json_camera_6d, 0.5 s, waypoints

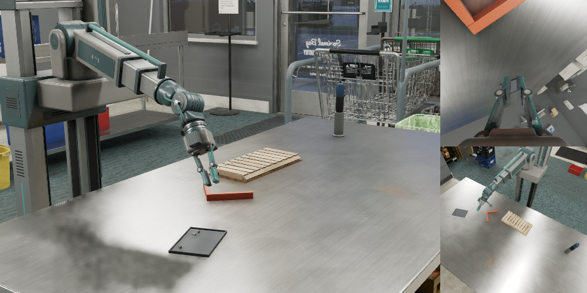R -25 87 1638, 29 90 -34, 88 -39 -27, 11. Base. Camera 578, -1 -97 -25
{"arm": {"position": [-0.025, 0.087, 1.638], "rotation": [0.376, 0.218, 0.901, 0.881, -0.386, -0.274], "gripper": 0.011}, "base": [0.000, 0.000, 0.000]}

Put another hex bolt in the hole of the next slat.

{"arm": {"position": [-0.047, 0.109, 1.559], "rotation": [0.857, -0.117, 0.501, 0.448, -0.309, -0.839], "gripper": 0.011}, "base": [0.000, 0.000, 0.000]}
